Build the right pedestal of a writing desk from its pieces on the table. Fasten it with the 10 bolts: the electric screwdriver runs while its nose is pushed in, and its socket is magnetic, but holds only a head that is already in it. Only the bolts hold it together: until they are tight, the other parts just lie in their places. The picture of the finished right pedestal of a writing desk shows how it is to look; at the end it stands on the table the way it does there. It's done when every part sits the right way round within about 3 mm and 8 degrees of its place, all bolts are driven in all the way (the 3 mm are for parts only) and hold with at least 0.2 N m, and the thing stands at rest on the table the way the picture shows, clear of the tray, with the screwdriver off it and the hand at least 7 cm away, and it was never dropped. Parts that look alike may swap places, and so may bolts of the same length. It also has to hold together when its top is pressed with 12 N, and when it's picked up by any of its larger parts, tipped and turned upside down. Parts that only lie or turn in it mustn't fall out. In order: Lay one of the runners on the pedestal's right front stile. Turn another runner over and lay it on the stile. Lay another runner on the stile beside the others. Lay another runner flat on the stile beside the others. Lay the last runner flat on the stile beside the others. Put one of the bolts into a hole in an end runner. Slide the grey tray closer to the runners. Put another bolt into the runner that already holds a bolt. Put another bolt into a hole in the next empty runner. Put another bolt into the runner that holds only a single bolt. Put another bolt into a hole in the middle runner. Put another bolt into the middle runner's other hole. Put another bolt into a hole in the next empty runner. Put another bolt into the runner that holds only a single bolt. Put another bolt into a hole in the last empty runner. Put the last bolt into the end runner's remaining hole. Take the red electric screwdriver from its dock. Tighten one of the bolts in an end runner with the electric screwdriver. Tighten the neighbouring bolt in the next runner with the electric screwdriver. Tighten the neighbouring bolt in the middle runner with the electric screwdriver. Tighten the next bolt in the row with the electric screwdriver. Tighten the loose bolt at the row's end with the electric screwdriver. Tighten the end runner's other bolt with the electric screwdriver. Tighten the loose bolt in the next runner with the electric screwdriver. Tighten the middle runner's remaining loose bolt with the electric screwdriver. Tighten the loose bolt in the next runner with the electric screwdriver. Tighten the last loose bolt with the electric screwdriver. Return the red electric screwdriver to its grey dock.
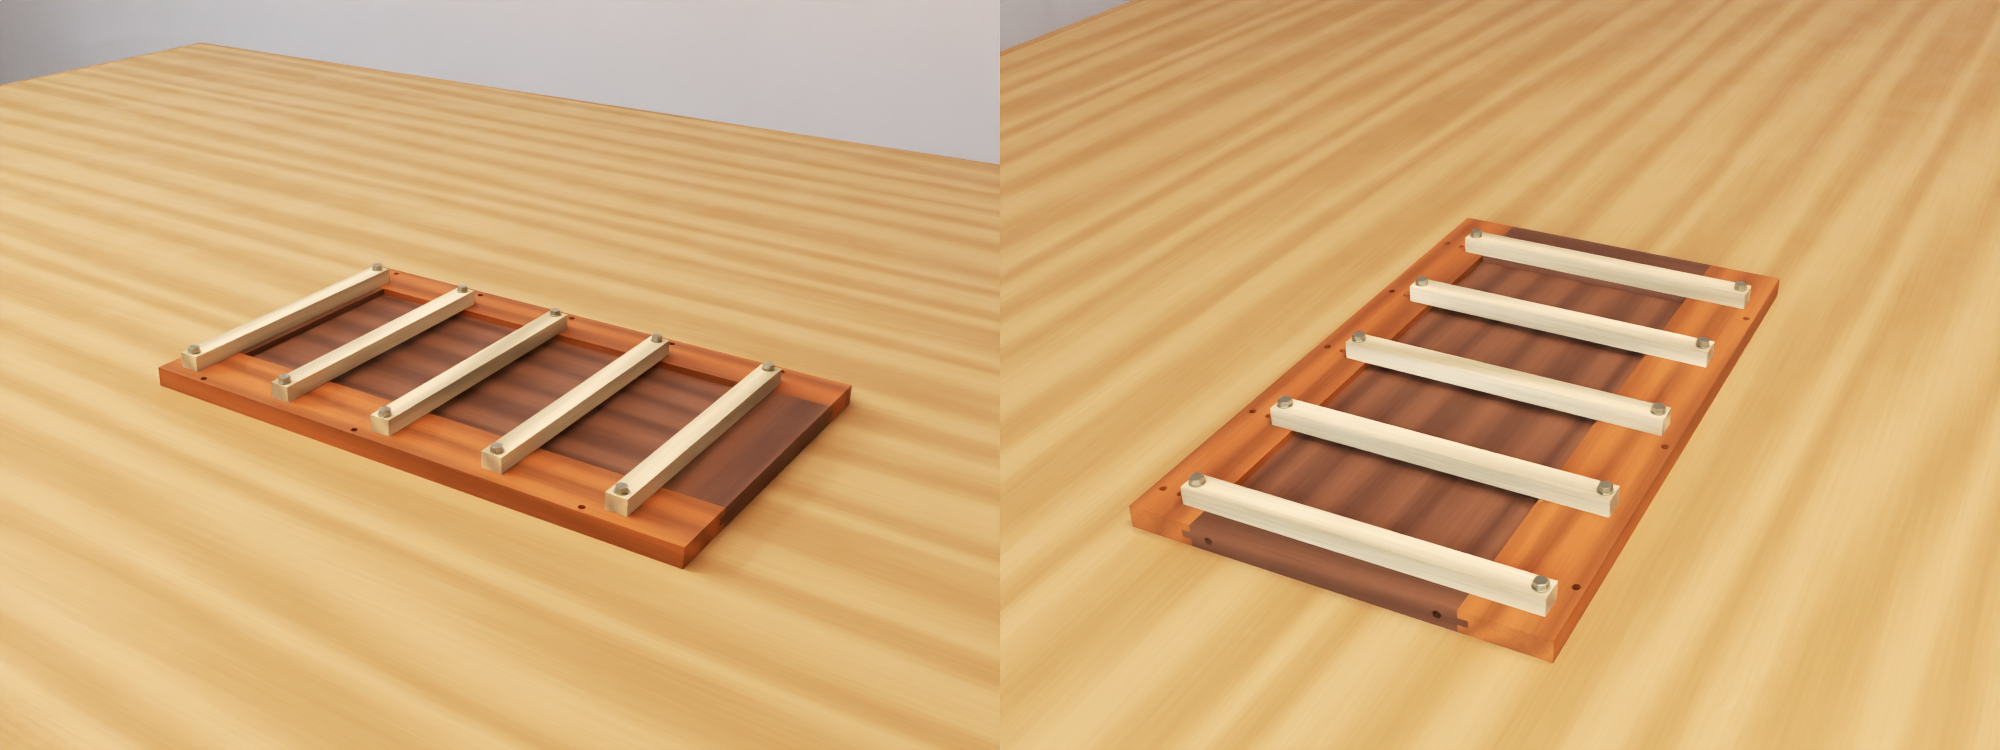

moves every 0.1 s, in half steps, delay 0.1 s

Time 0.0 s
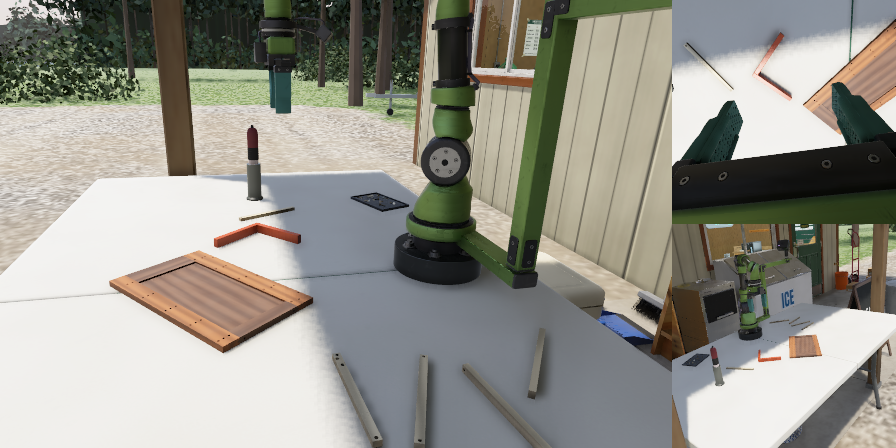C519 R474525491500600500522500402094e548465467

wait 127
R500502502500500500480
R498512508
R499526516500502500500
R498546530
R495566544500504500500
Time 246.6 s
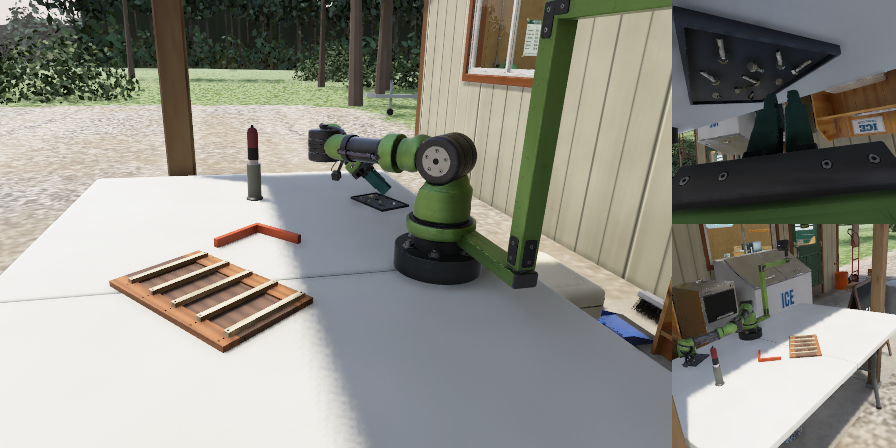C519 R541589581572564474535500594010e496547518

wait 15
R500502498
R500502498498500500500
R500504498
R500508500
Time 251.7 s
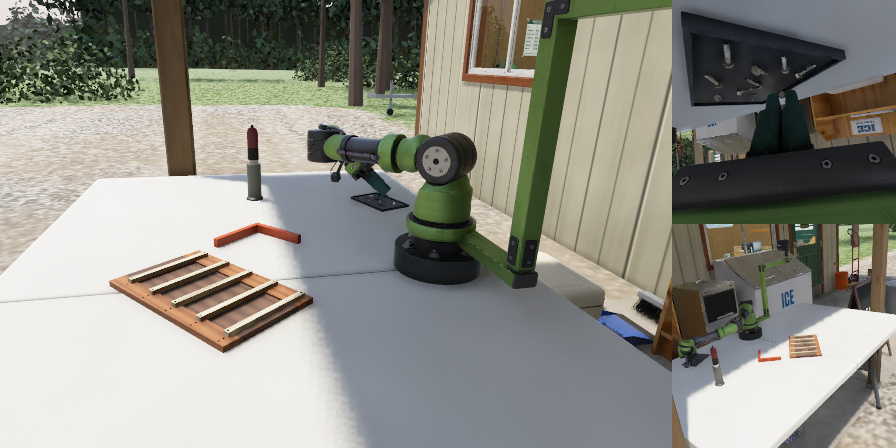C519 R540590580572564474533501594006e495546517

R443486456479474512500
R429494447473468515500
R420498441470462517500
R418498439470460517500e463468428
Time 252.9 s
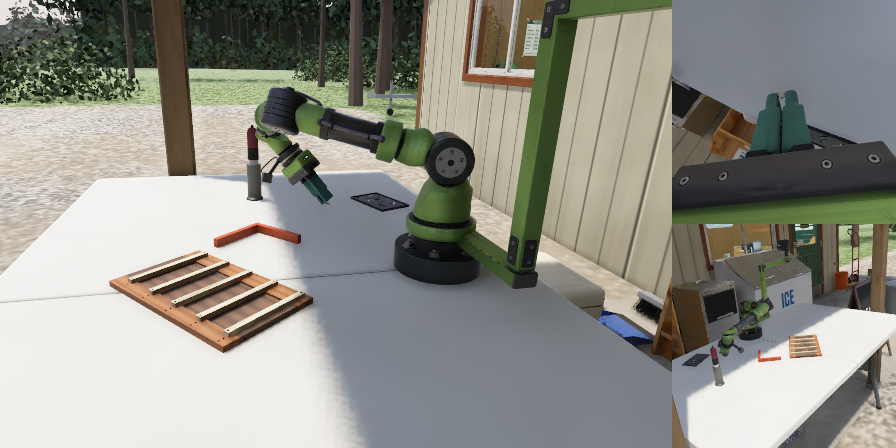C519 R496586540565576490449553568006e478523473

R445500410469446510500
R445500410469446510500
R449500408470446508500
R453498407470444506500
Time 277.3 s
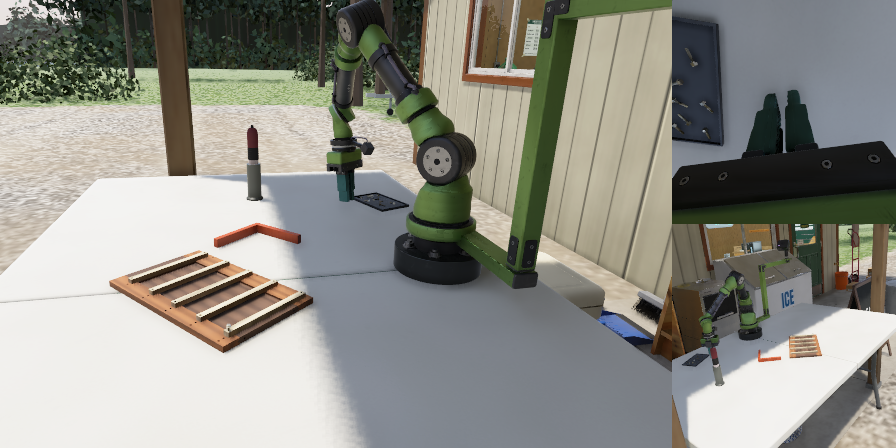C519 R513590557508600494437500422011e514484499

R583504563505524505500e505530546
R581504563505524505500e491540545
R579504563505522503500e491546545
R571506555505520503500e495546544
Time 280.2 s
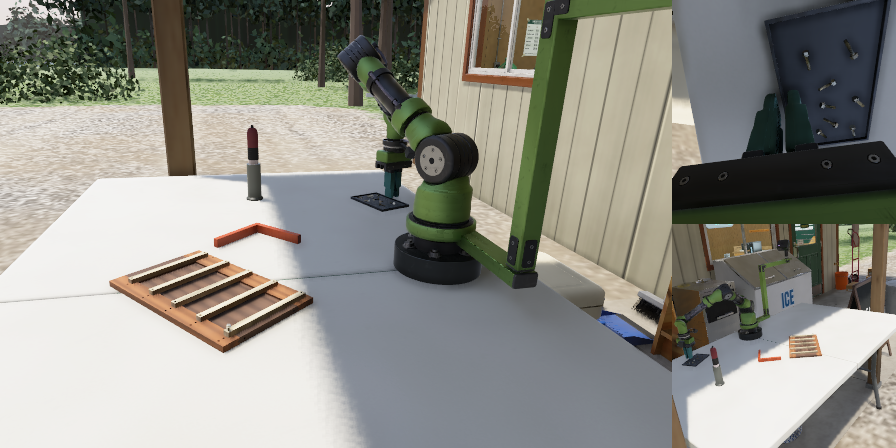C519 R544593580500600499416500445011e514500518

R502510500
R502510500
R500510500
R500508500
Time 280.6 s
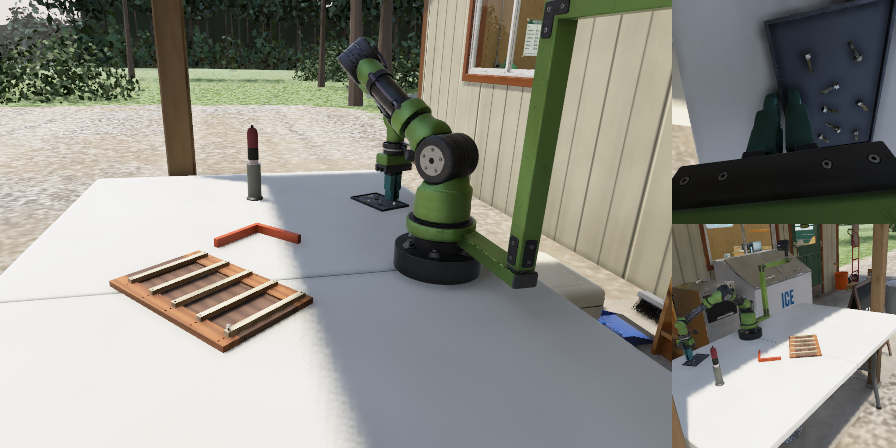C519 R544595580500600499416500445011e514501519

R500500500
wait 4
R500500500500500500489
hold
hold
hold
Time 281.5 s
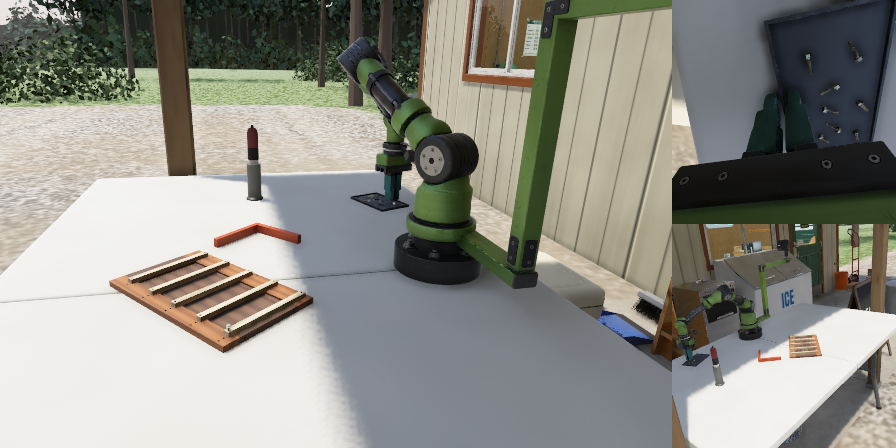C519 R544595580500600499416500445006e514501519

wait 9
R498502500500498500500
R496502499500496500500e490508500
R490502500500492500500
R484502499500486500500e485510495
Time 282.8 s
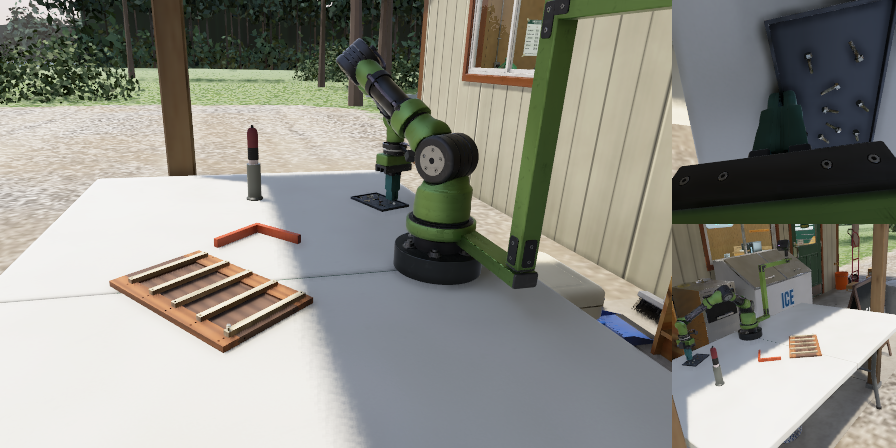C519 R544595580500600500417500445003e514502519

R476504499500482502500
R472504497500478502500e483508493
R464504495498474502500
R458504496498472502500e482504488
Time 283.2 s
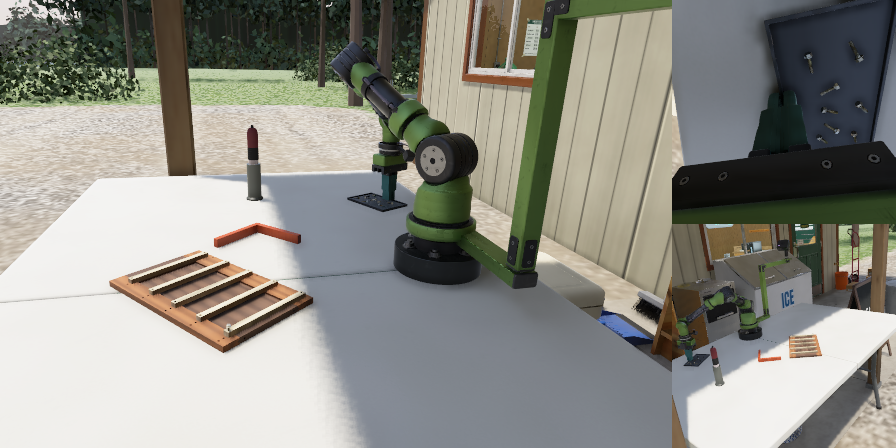C519 R541595580501600500424501436003e511504518

R452504495500470502500
R453502493500470502500
R445502491499466504500
R443502491499464504500
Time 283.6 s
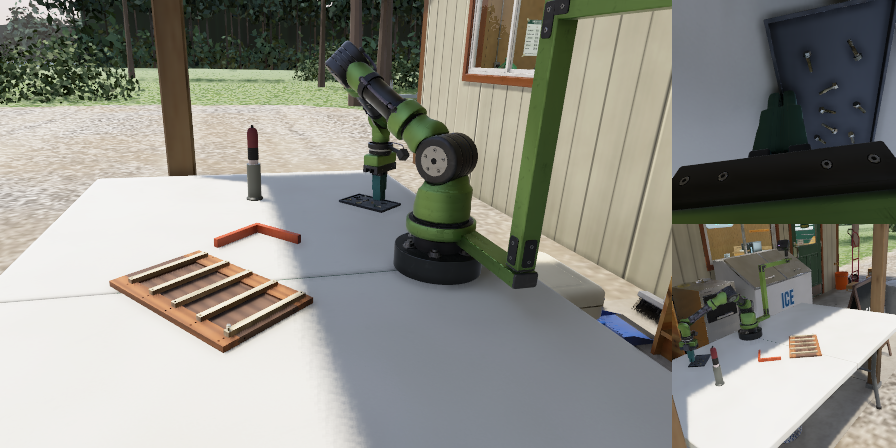C519 R533595580502600500438501421003e508503515

R439502488497466504500
R435502487499464504500e483496480
R432504484497464504500
R430504482497466504500e489490482
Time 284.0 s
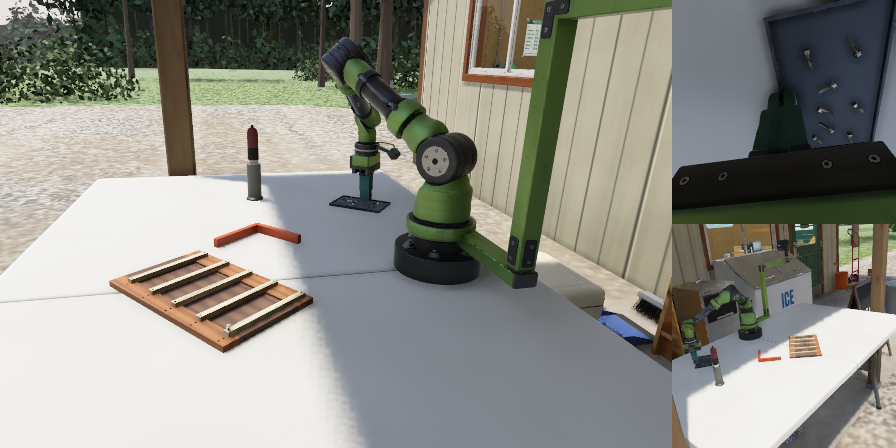C519 R524595578502600500460501408003e506502512

R428504482499468504500
R425504477499468504500
R423504477497468504500
R425500477499472504500
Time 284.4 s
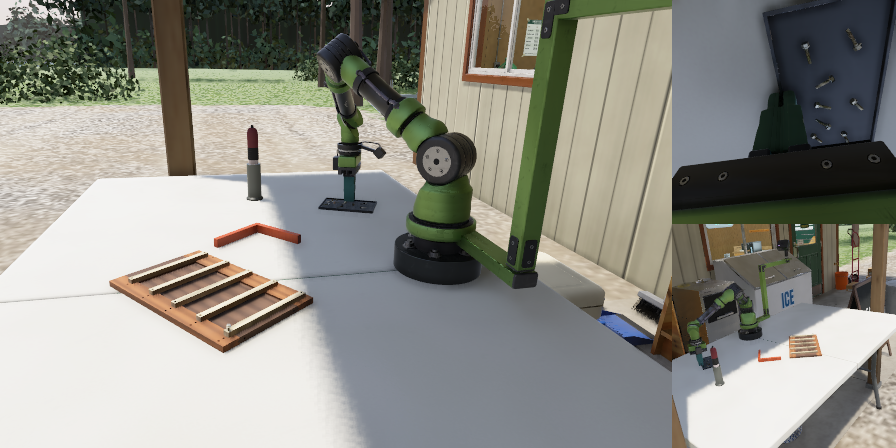C519 R512595575502600500482500402003e504500508

R427500477499474504500
R429500476497476504500
R432500474497478505500
R432500474499480506500
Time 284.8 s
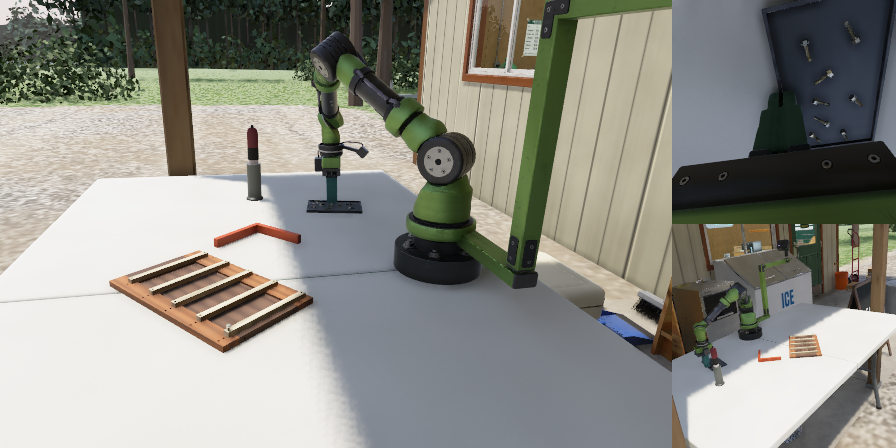C519 R499595571503600500502500400003e501499504

R433500477499484504500
R437498477497486504500
R441498478497488504500
R447498479499490504500e483508484
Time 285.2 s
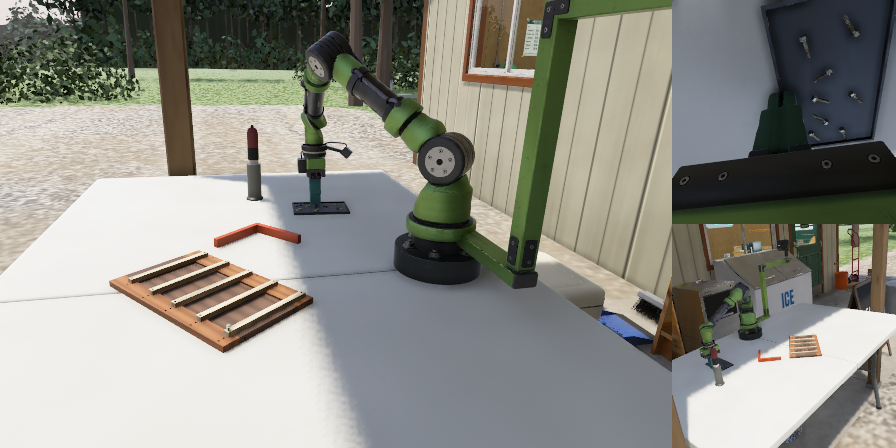C519 R488595566502600500515499401003e498499500

R449498480499492504500
R451498480500494502500
R455498481499496504500
R455498481499498504500
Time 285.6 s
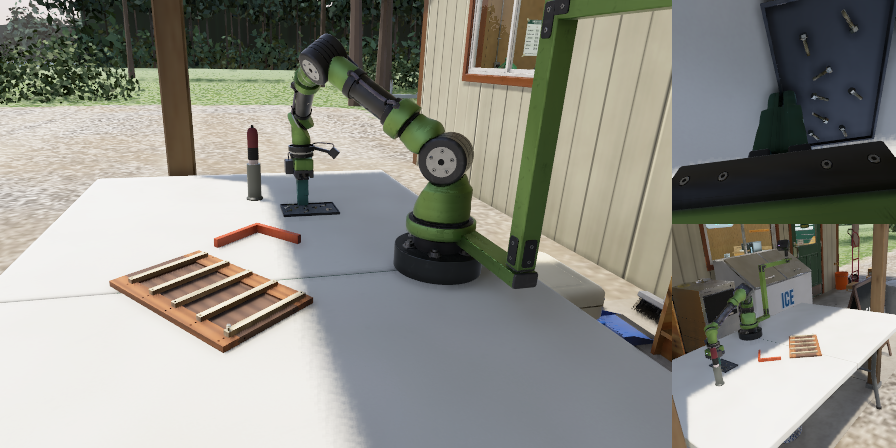C519 R480595563502600500521500402003e495501497

R459498482
R464498485500500502500
R466498485
R470498488
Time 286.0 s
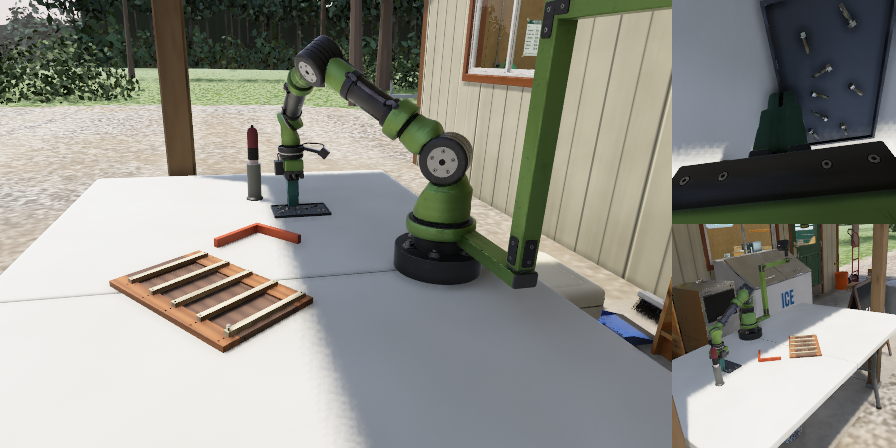C519 R474595561502600501524500403003e494502495

R474498489497502504500
R478498489
R483496493
R485496493
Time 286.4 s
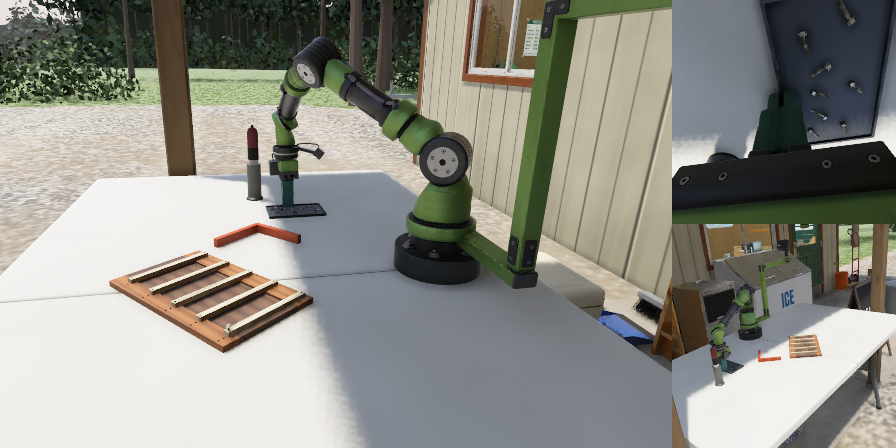C519 R470595559502600500524500403003e493502495

hold
hold
hold
hold
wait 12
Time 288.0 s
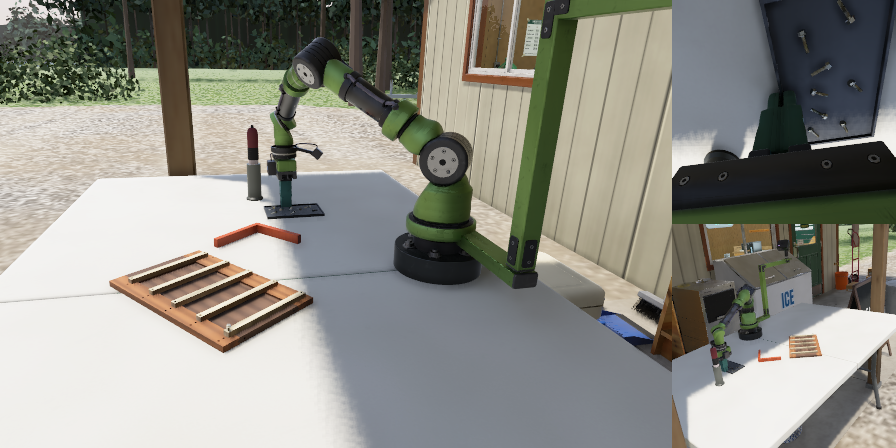C519 R470595559502600500524499403003e493503494

R495502497500502502514
R495502497500502502507
hold
hold
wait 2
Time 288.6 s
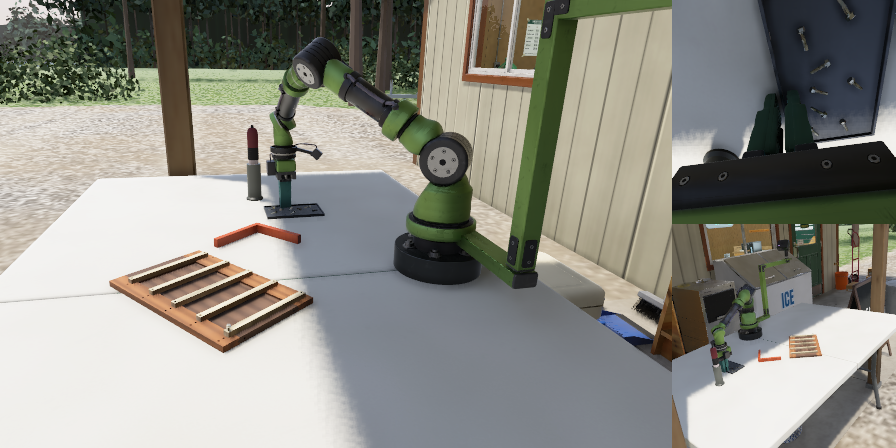C519 R469595559501600500523499403010e493503494

R500498500
R500492500
R500482500
R501470496500500498500
R507462483502500492540
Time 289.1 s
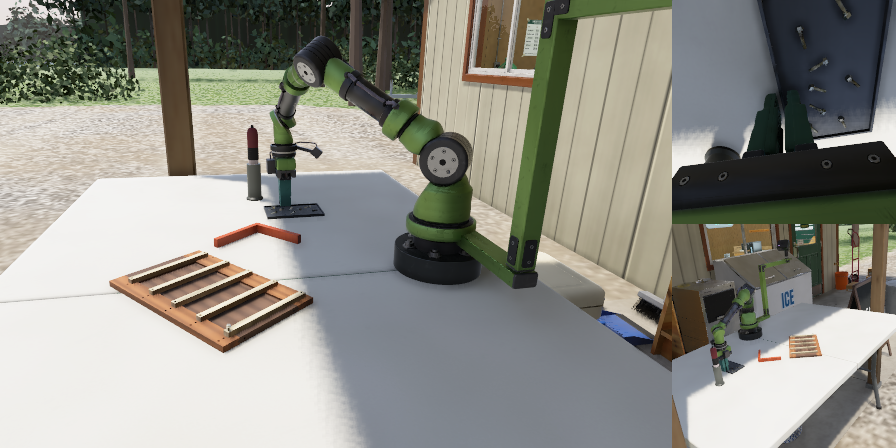C519 R469594559501600499523499403010e493502494

R516464462506500481540
R520472449507500473540
R520484453505500474540e484498446
R517492467503502482540
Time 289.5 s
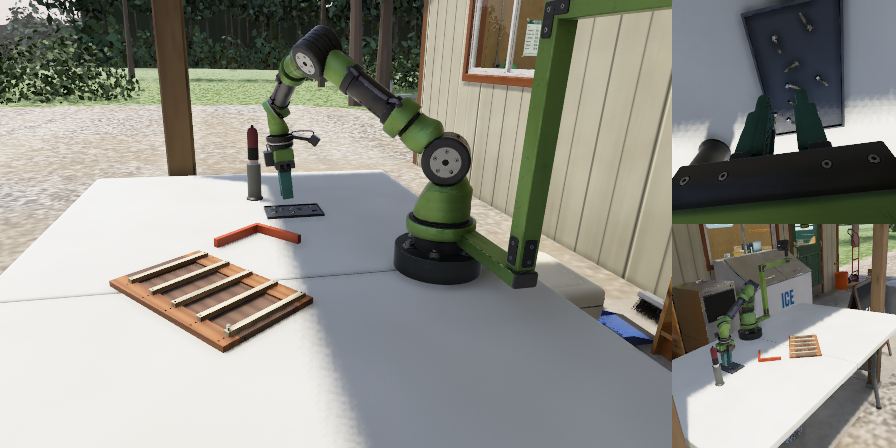C519 R472586552513599503523500403032e492497485

R509498485502502490540
R503500496501500496540
R500500500500500500540
R500500500500500500529
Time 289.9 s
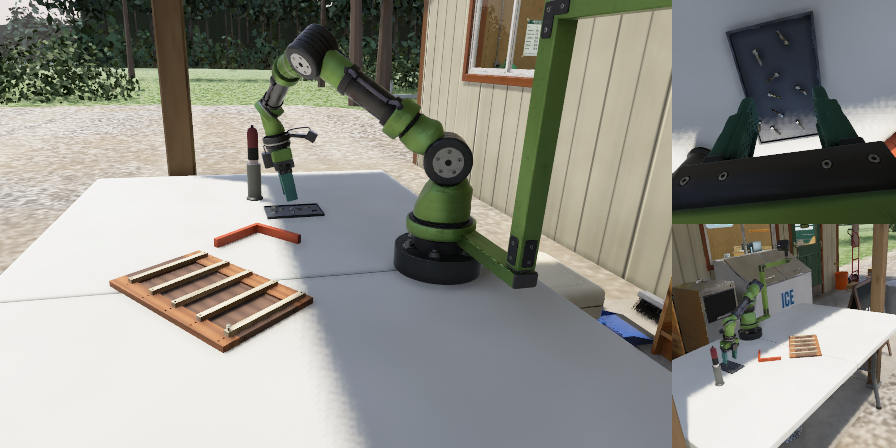C519 R474585547521598505522500403065e491498480

hold
hold
hold
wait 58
R498500500498498502460
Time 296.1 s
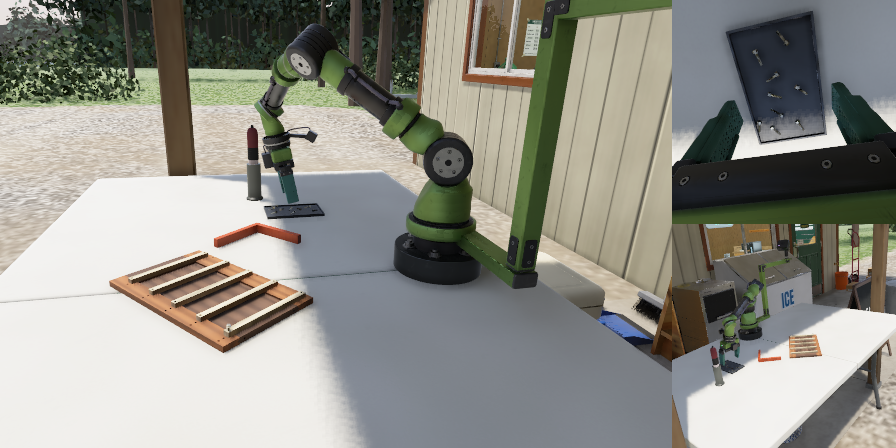C519 R474585547521598505522500403094e491498480

R496502497495496507460
R493506496491494516460
R487508491479490533500
R482508488472484549460
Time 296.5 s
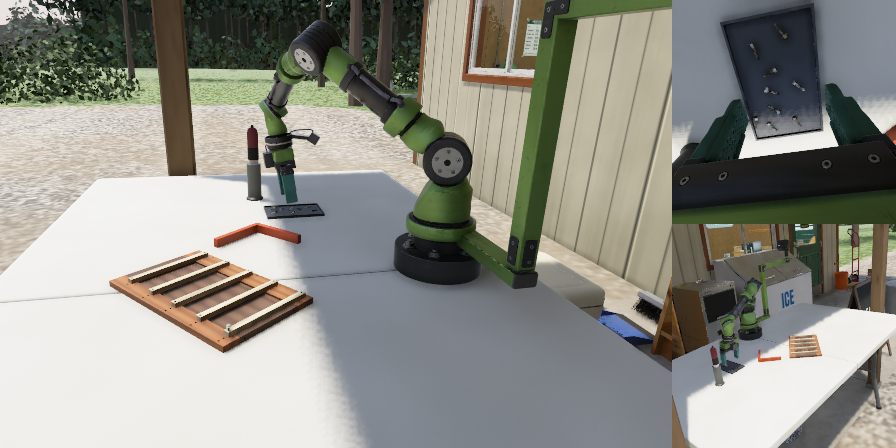C519 R472586547512599500526496404075e492496482

R476508485467480563460e559468571
R473506484466476571460
R473506484469478573460
R474506487472480572470e544520584
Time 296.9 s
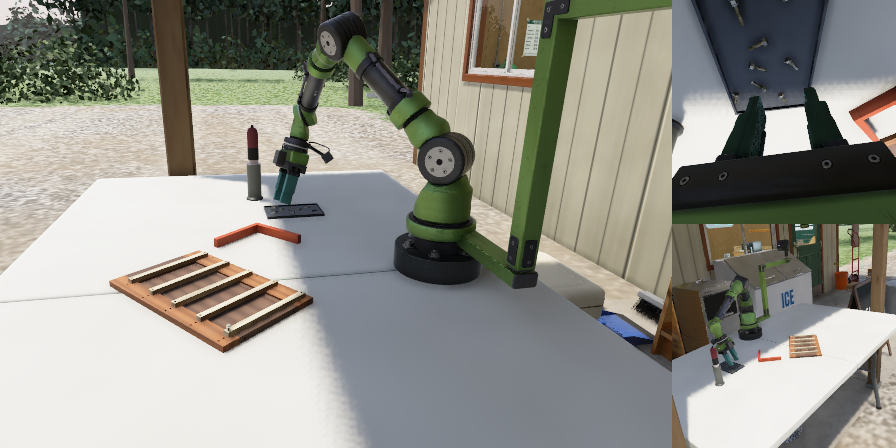C519 R467588543469591474544490411035e504490497

R478506489477484563500e520534565
R483506493484490550500e502538543
R491504494492496529500
R496504499497498514500e492516509
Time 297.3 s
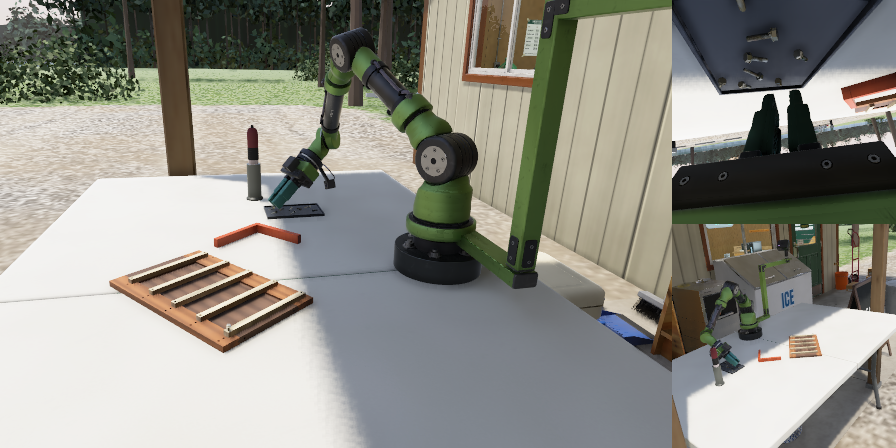C519 R463589541439567458555498417014e510496511

hold
hold
hold
hold
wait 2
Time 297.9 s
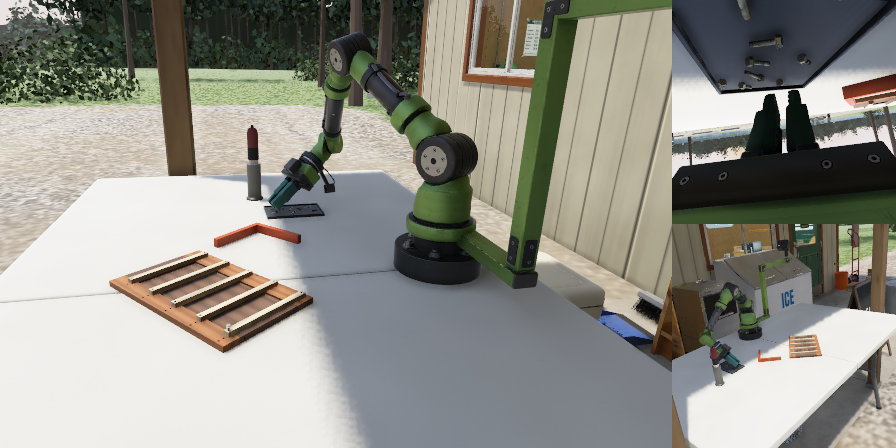C519 R463590541437564457556500417012e509498512

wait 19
R500502500498500500500
hold
R500506500
R500508500
R500508500
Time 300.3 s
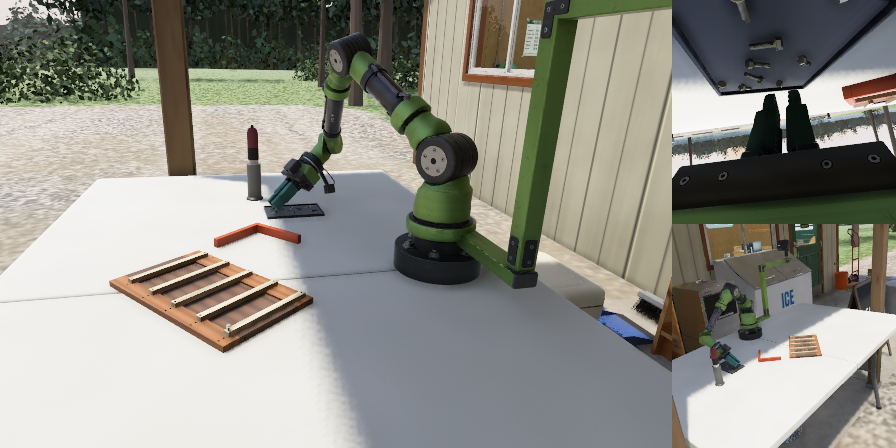C519 R463590541437564457556499417012e509499512

R500508500
R500508500
R500508500
R500508500
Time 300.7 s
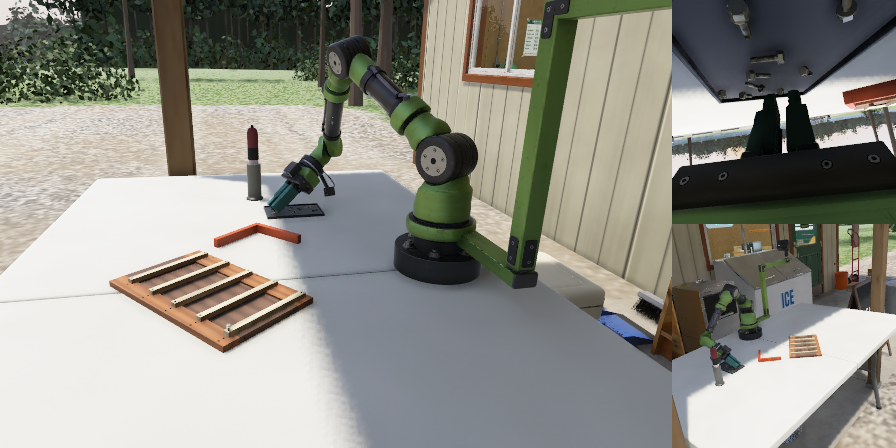C519 R463592541437564457556499417012e508500513

R500508500500500500488
hold
R500500500
hold
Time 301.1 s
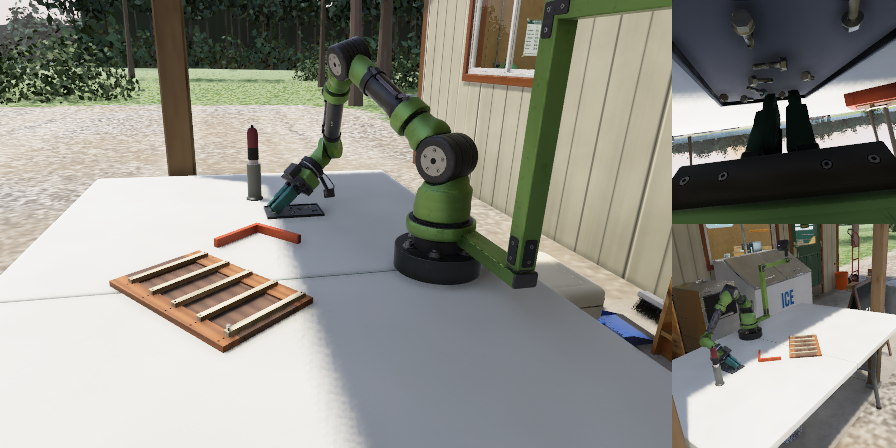C519 R463593541436564457556499417011e508500513

hold
hold
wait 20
R500496500
R500490500
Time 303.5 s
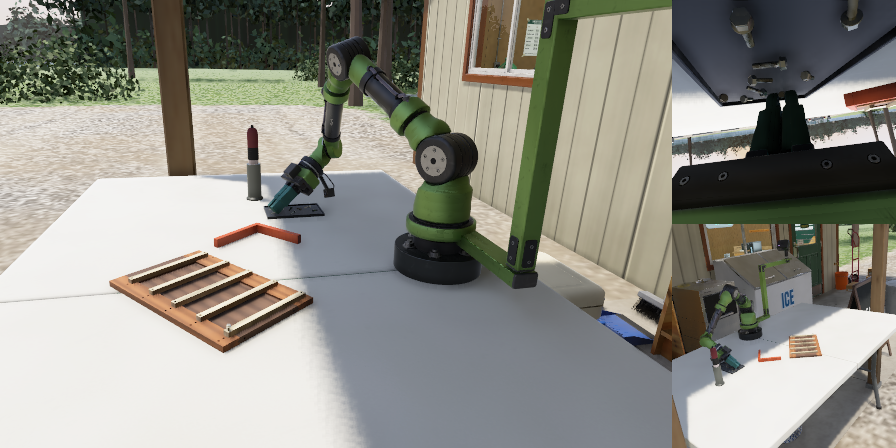C519 R463593541437564457556499417006e508500513

R501482496
R500476492498502498500
R497474473498502489500
R496478448497504483500
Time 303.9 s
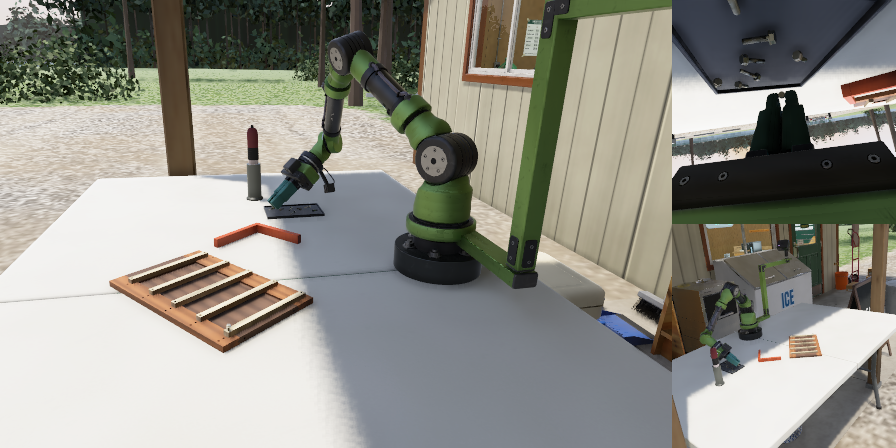C519 R463589540437565457555498416006e509498511

R493484423497508475500
R492492407494510468500
R492496396494510466500e484460407
R493500393495512464500
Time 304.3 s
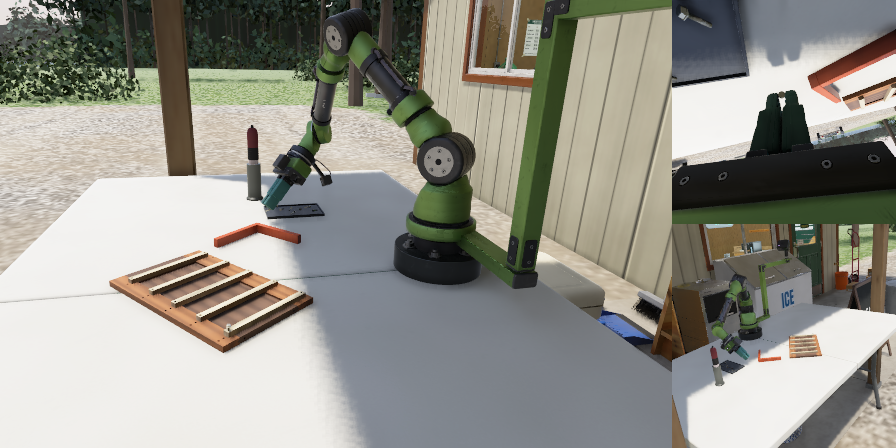C519 R461586523449575458548485414006e507488497

R494500389497512465500
R495500389497514465500
R499500390497516463500
R505500391498516461500
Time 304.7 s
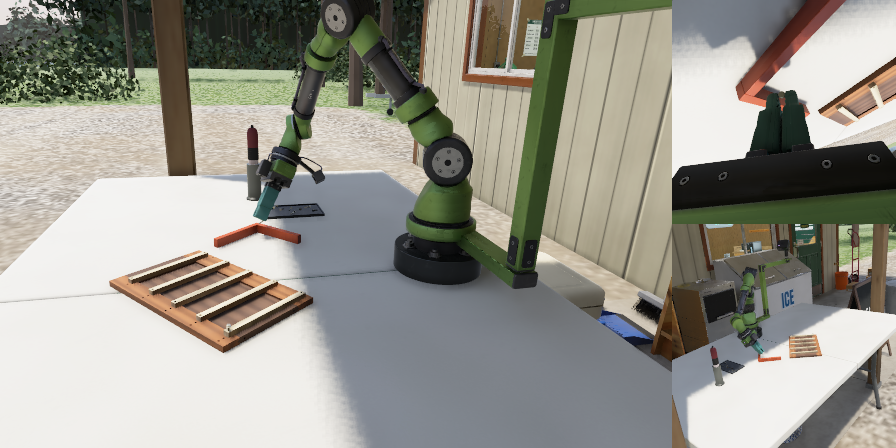C519 R460586499466585461533472410006e506481477

R511500392500518459500e510488416
R515498395502518458500
R517498395502520458500
R519498396504520458500
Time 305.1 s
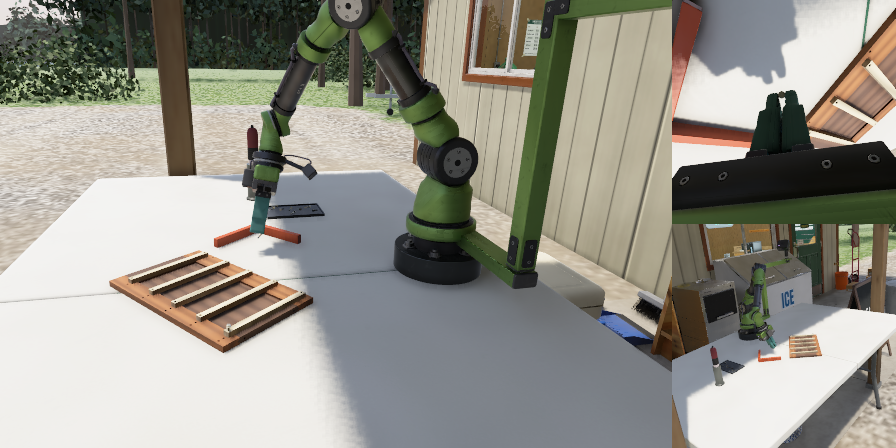C519 R463585476488593465512467407006e509478460

R523500394507522456500
R529500396509522457500e507516426
R536502399509522455500
R547502405511522455500
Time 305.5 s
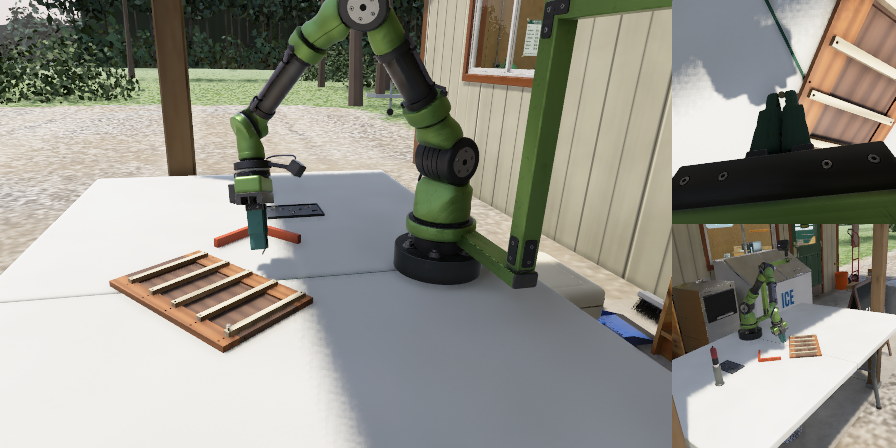C519 R468585454513595471487472405006e512479444

R551502408513522456500
R552502412515522456500
R546502423516520462500
R538506440512514472500e502524458
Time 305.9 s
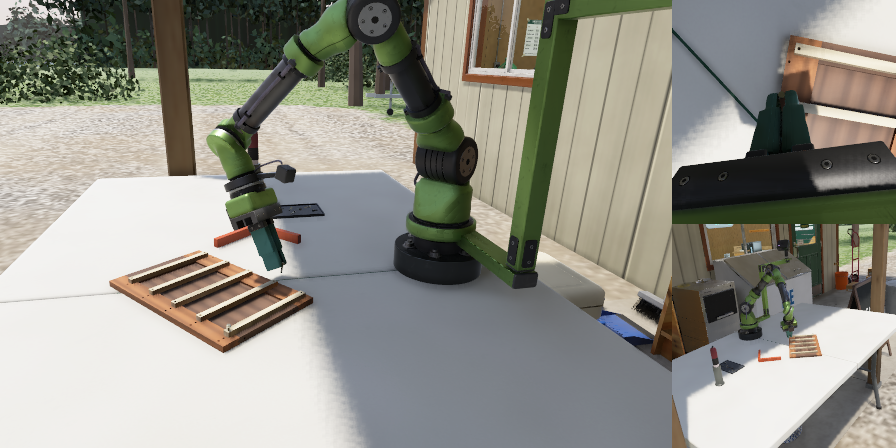C519 R479586435539589477465491407006e513484432

R526510462508508481500
R514510482504504491500
R505506493501502496500
hold
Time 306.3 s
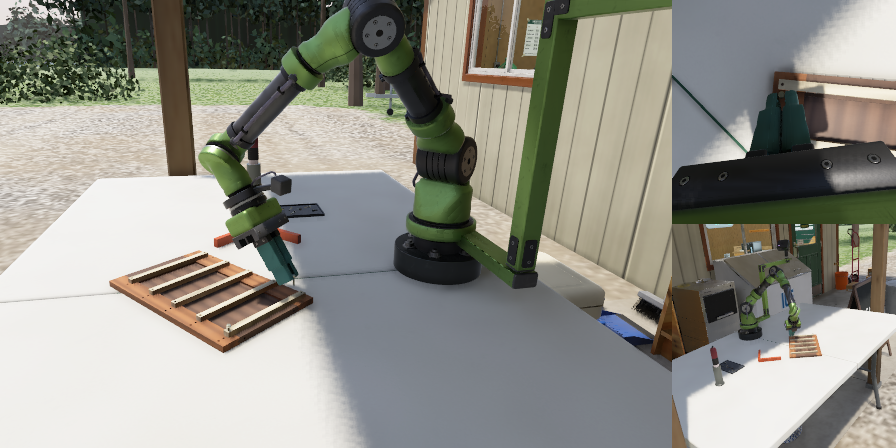C519 R484587428548585479460500408006e514488425

hold
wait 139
R502500500
R507500497
R513502494
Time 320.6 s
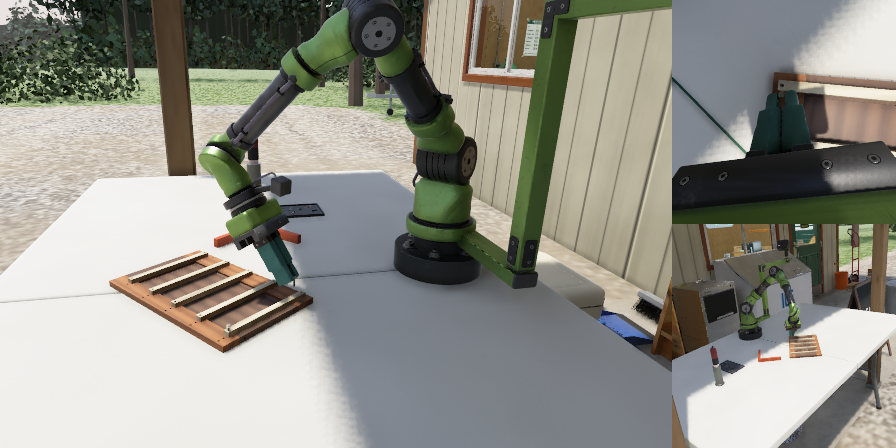C519 R484588428548585479460500409006e513488425

R514504493
R511502494
R507502497
R502504500
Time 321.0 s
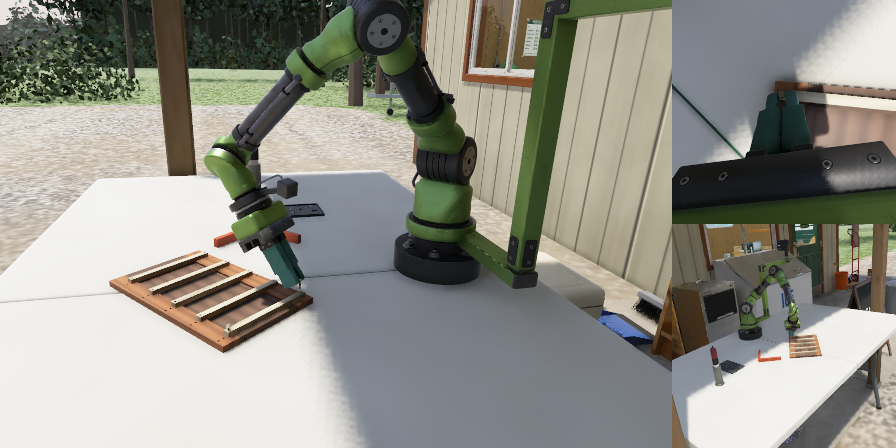C519 R487588427548585479459500409006e515487425

hold
hold
hold
hold
Re492486529
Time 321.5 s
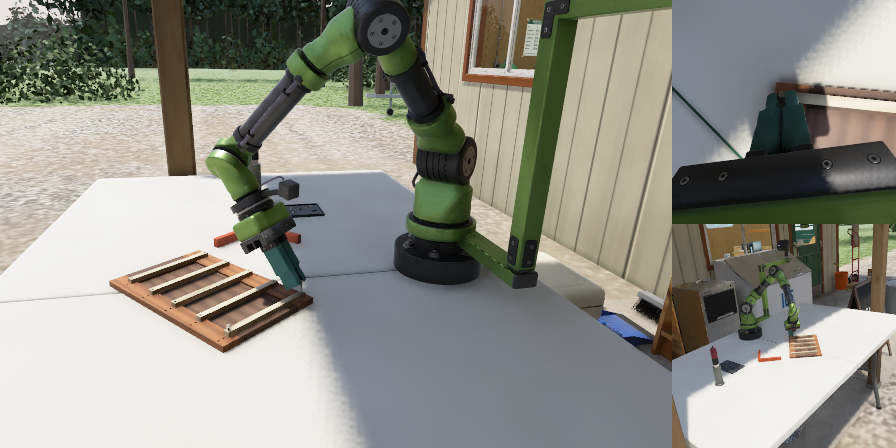C519 R487589427548585479459500409006e515488425

hold
hold
hold
hold
hold
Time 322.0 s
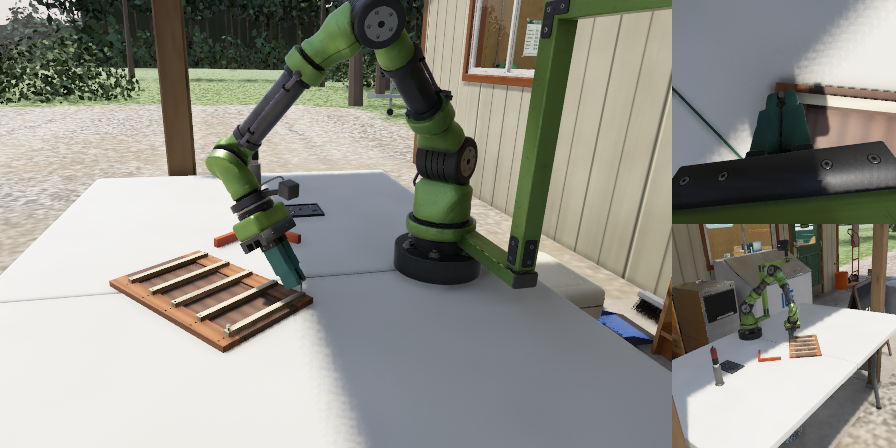C519 R487589427548585479460500409006e514486428

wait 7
R500502500498504498500
R500502500498506498500
R500502500498506498500
R500502500498504498500
hold
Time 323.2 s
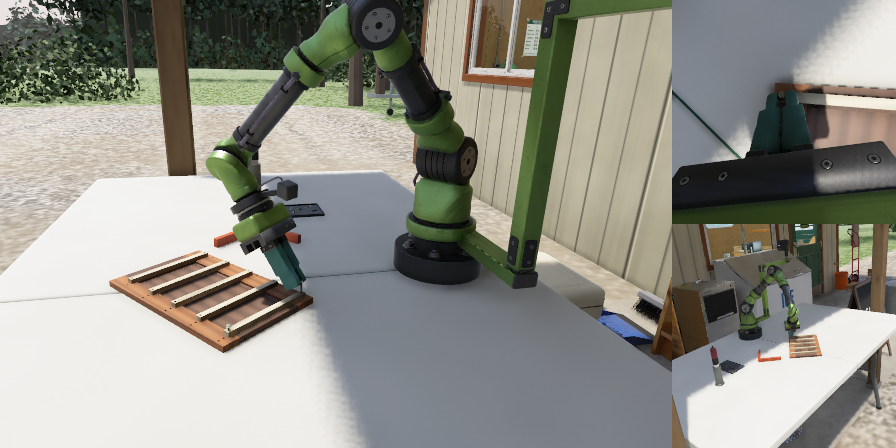C519 R487589427549584477457500410006e513486429

R500502498
R500504500
R500504500
R500504500
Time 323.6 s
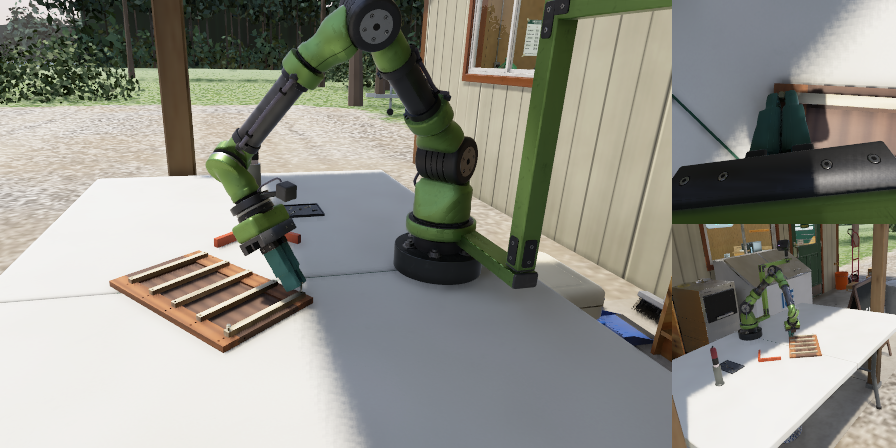C519 R487589427549584476456500410006e513487429

hold
R500502500
R500504500
R500506500
